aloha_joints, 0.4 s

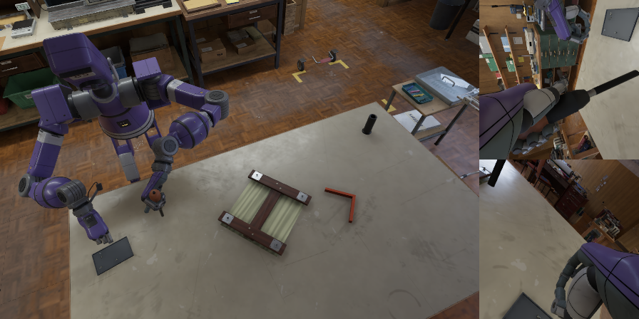R joints 73 39 -39 113 37 -82 29, 563 -148 142, 9 -4 -99, 95 29 8, 0, tips 18 40 106, 20 53 108, 6 44 64, -10 42 57. L joints 120 46 -82 106 55 -45 -27, 649 91 308, 82 16 -55, -18 98 3, 0, tips 65 -96 79, 21 -29 72, 5 -26 64, -11 -25 58. Torso joints 384. Base. Camera 1136 202 1119, -58 19 -79, 37 93 -5
[2.091, 0.797, -1.427, 1.847, 0.954, -0.789, -0.464, 0.00, 0.065, -0.096, 0.079, 0.021, -0.029, 0.072, 0.005, -0.026, 0.064, -0.011, -0.025, 0.058, 1.267, 0.689, -0.687, 1.980, 0.643, -1.425, 0.513, 0.00, 0.018, 0.040, 0.106, 0.020, 0.053, 0.108, 0.006, 0.044, 0.064, -0.010, 0.042, 0.057, 0.384, 0.000, 0.000, 0.000]

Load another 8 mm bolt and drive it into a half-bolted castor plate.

[2.101, 0.731, -1.433, 1.721, 1.168, -0.735, -0.613, 0.00, 0.064, -0.096, 0.080, 0.021, -0.030, 0.069, 0.006, -0.029, 0.061, -0.012, -0.027, 0.053, 1.282, 0.727, -0.696, 1.964, 0.827, -1.293, 0.214, 0.00, 0.018, 0.043, 0.105, 0.019, 0.050, 0.106, 0.006, 0.045, 0.064, -0.010, 0.042, 0.057, 0.388, 0.000, 0.000, 0.000]
